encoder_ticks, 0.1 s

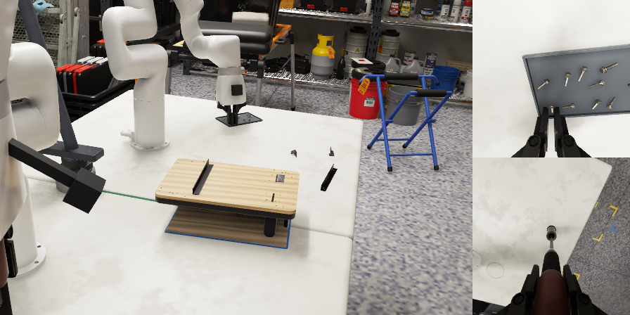R joints -23 2 -28 99 1 79 -71, 371 -708 324, 0 0 -100, 34 -94 0, 34. L joints 35 -16 -98 154 -11 28 79, 257 599 30, 14 -15 -98, 73 68 0, 8. Camera 670 -1010 610, -22 89 -40, 96 26 5
1782,2071,1731,3175,2060,2948,1240,34,2442,1861,928,3802,1925,2367,2947,8

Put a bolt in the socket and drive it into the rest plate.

1783,2071,1731,3173,2059,2950,1241,0,2458,1859,909,3805,1922,2360,2948,3
